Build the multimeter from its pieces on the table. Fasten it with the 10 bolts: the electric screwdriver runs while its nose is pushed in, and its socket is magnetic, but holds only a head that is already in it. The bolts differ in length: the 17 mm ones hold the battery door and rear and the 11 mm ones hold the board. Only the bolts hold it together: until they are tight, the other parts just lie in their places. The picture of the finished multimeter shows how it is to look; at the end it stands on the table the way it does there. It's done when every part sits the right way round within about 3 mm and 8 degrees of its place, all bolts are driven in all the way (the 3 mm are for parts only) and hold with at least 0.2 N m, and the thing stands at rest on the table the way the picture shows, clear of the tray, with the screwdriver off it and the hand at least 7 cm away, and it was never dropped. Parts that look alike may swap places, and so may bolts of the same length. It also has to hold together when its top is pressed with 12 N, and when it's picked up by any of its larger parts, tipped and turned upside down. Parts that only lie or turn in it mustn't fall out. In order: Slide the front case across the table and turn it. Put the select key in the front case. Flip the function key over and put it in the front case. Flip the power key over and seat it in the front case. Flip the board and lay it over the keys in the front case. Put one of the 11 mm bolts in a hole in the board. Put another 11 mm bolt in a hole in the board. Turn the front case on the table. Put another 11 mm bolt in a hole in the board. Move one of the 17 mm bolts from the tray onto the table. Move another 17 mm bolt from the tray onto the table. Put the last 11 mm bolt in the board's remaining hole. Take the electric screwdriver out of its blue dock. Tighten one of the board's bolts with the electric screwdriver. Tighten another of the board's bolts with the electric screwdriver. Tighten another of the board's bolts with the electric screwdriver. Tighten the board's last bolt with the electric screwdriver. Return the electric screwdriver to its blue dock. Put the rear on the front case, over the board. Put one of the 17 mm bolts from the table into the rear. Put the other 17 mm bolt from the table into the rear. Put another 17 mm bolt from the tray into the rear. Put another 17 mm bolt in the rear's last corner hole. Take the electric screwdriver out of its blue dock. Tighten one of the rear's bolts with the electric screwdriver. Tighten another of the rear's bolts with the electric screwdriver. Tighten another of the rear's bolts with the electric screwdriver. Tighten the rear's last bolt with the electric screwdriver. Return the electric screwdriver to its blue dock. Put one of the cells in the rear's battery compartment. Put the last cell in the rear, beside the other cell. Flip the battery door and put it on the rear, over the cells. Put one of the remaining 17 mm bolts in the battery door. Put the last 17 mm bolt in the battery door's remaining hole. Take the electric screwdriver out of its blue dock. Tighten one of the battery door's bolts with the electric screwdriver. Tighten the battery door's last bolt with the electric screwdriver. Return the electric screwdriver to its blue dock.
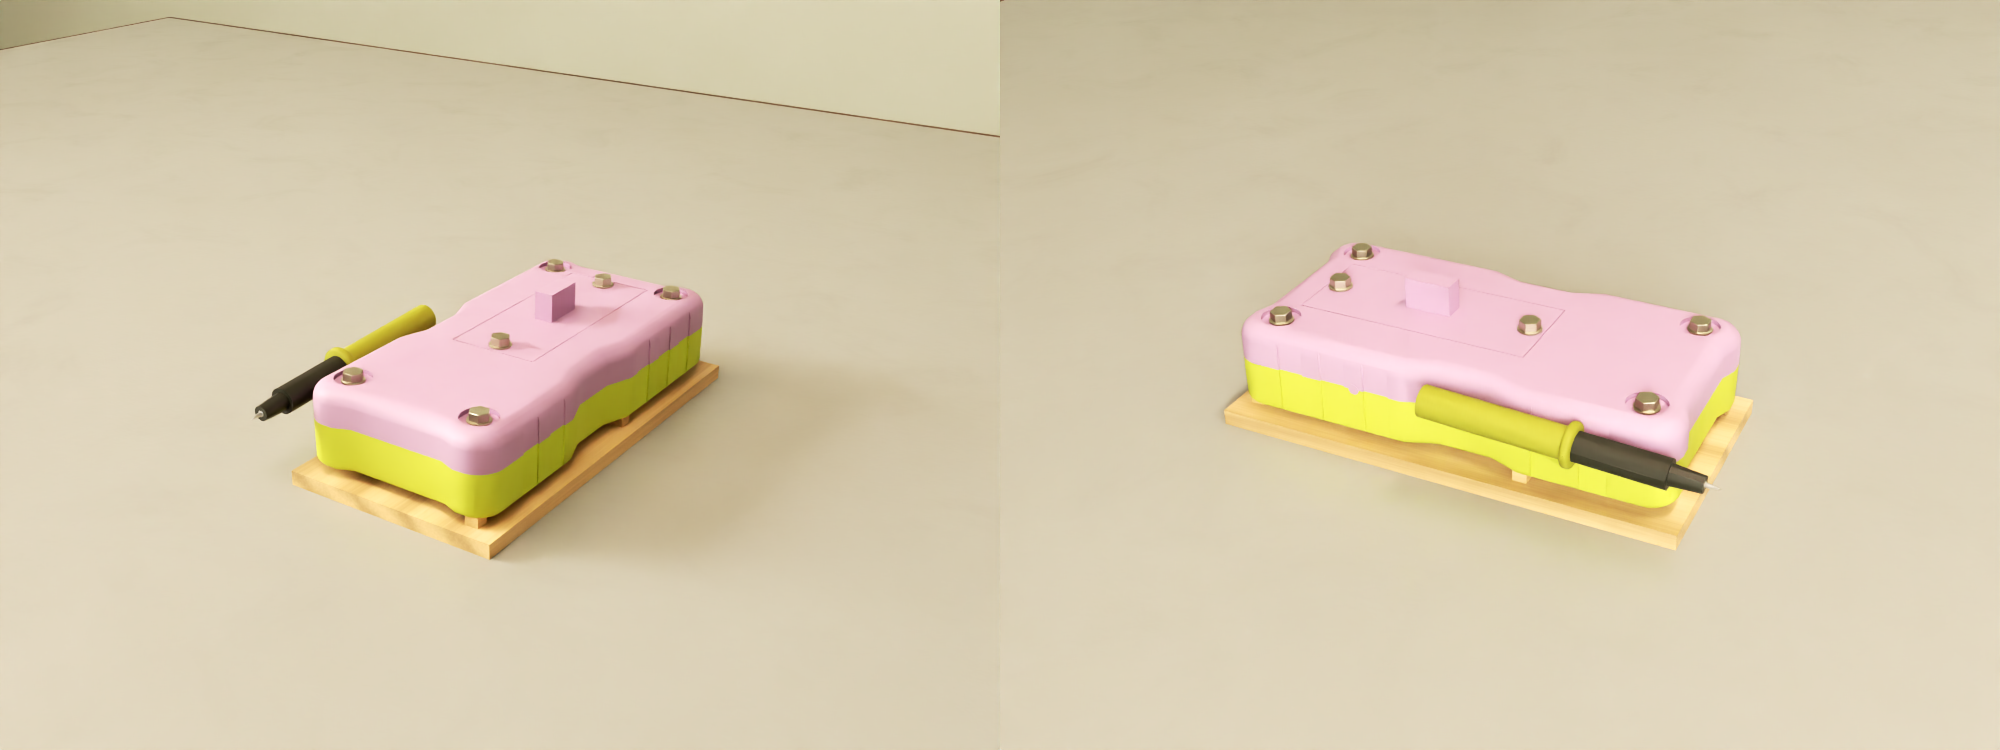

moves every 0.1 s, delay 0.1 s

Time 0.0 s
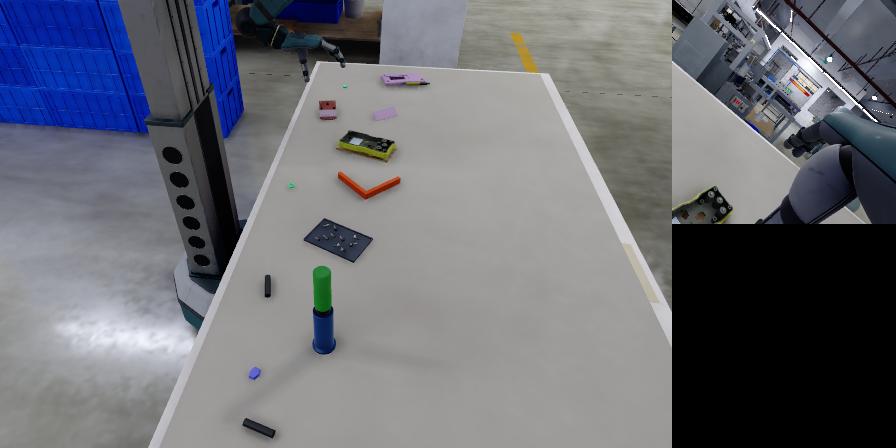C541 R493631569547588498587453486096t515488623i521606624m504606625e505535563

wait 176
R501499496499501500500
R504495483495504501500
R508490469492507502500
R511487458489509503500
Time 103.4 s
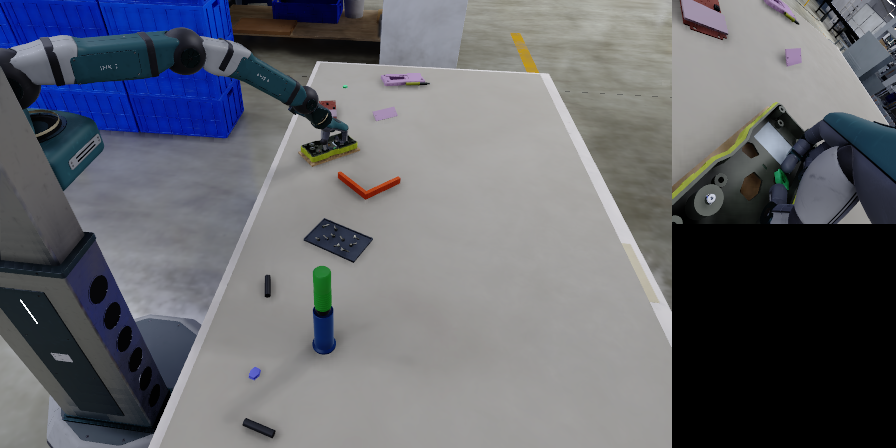C541 R501695562500600496582502557009t517529607i518562608m506544566e416593504

Rm500499505
Rm500500505
hold
R500492499m500500502
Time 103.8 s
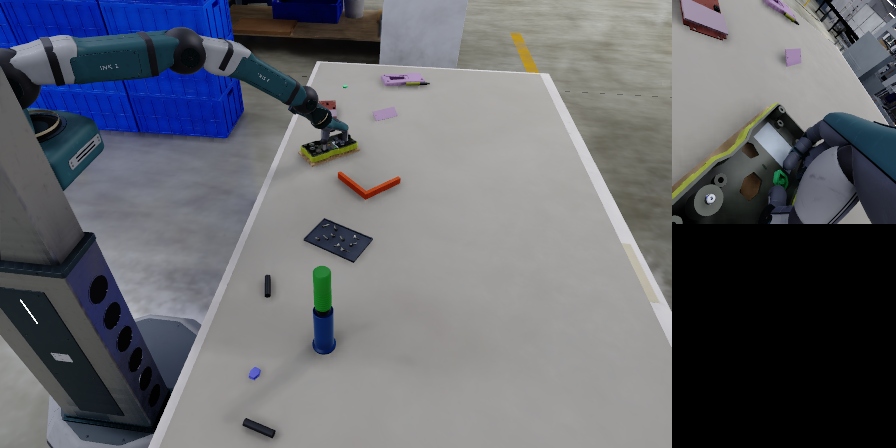C541 R501694562500600496582502557012t517528607i517566608m506543572e416593504

R501482499
R502476497m500500501
R503476495
R503482496
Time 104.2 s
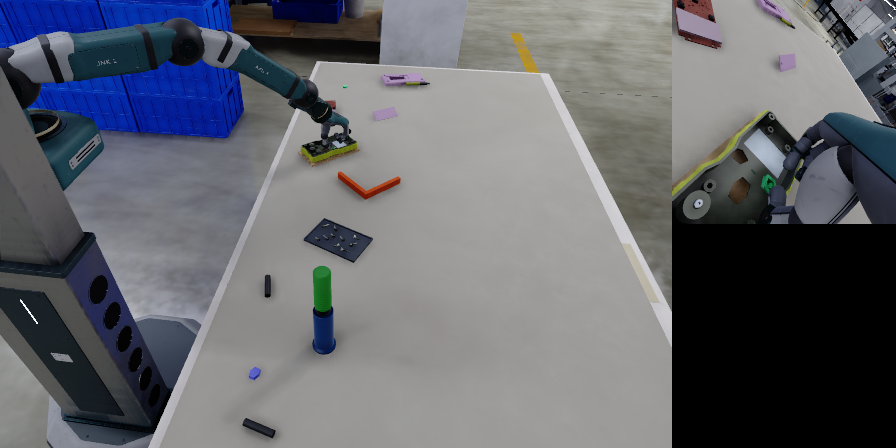C541 R501688561501600496582502557013t517527607i517567608m506543574e416587504

R501491498500500500500
hold
hold
R501500500
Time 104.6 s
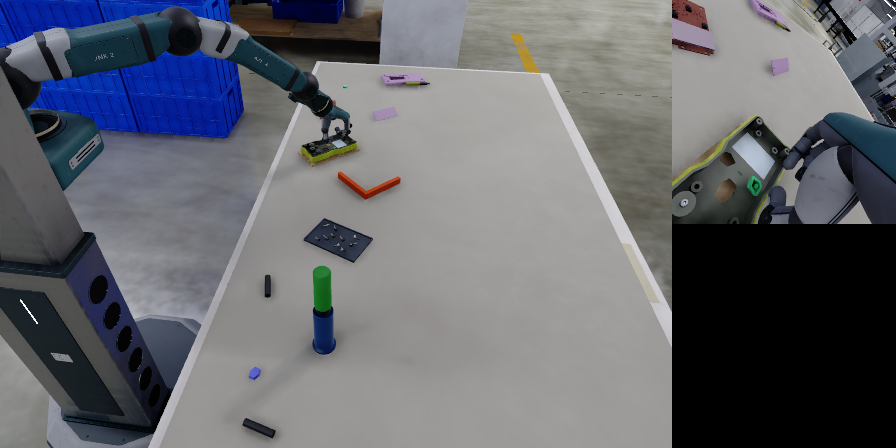C541 R501684560501600496582502557013t517527607i517567608m506543574e416583504

hold
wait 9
R500498500
R500491500
R500484500
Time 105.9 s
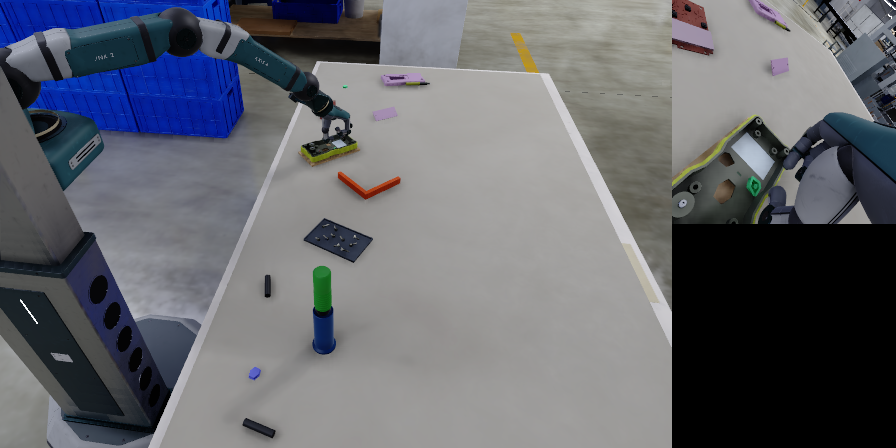C541 R502684560501600496582502557013t517527607i517567608m506543574e416583504

R500481500
R499484500
R500491500
R500497500
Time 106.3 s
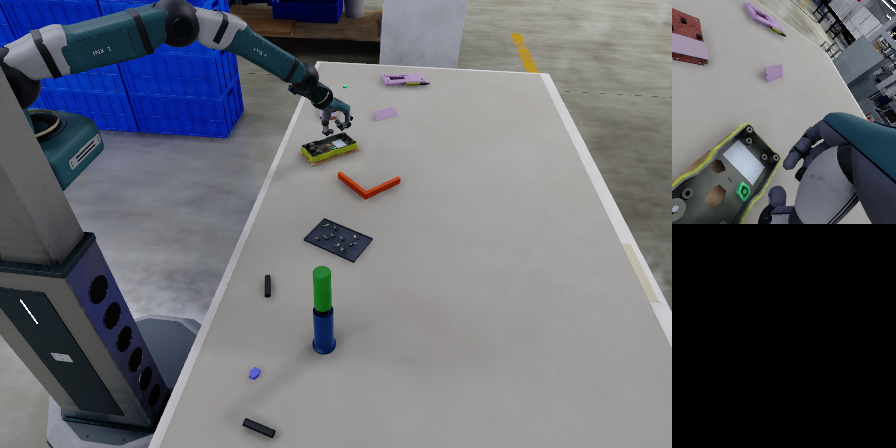C541 R502678560501600496582501557013t517527607i517567608m506543574e416577503

hold
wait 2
Rt500502498i500498502
Rt500508493i500492511
Rt502514484i499489516
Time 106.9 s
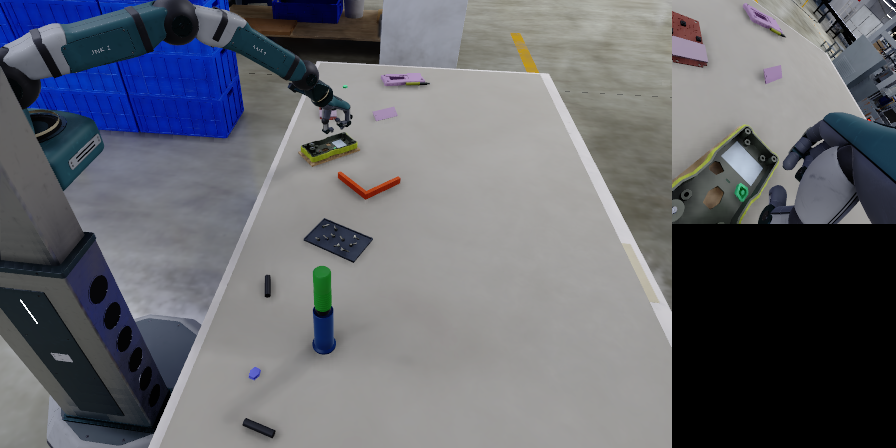C541 R502676560501600496582502557012t517528606i517566609m506543574e416576503

Rt503514478i500484511
Rt503508485
Rt501503492
Rt501501496i501496499
